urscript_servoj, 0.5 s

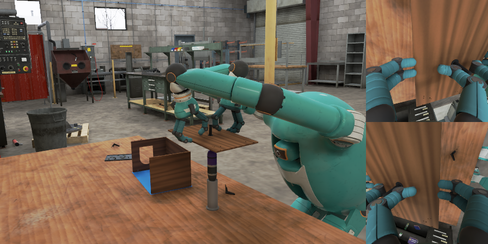R joints 136 50 -63 115 -79 98 85, 419 -8 1032, 29 6 -95, -93 -20 -30, 38, tips 0 -28 130, 12 27 131, -12 27 130. L joints 138 34 -81 49 -58 111 -117, 547 22 1032, -28 -6 -96, -94 -20 29, 38, tips 0 28 130, 12 -27 131, -12 -27 130. Torso joints 358. Base. Camera 968 1053 1319, -34 -92 -20, -94 35 -3
servoj([2.3718, 0.8687, -1.1029, 2.0076, -1.3725, 1.7188, 1.4922]) # right
rq_move(178) # right
set_thumb([0.000, -0.028, 0.130]) # right
set_index([0.012, 0.027, 0.131]) # right
set_middle([-0.012, 0.027, 0.130]) # right
servoj([2.4061, 0.5962, -1.4152, 0.8530, -1.0095, 1.9408, -2.0405]) # left
rq_move(179) # left
set_thumb([0.000, 0.028, 0.130]) # left
set_index([0.012, -0.027, 0.131]) # left
set_middle([-0.012, -0.027, 0.130]) # left
set_torso([0.358])
set_base([0.000, 0.000, 0.0000])

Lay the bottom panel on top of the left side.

servoj([2.3715, 0.8697, -1.1038, 2.0041, -1.3761, 1.7194, 1.4894]) # right
rq_move(185) # right
set_thumb([0.000, -0.029, 0.130]) # right
set_index([0.012, 0.023, 0.130]) # right
set_middle([-0.012, 0.024, 0.130]) # right
servoj([2.4066, 0.5976, -1.4145, 0.8603, -1.0073, 1.9406, -2.0374]) # left
rq_move(185) # left
set_index([0.012, -0.023, 0.129]) # left
set_middle([-0.012, -0.025, 0.130]) # left
set_base([0.010, -0.022, -0.0133])
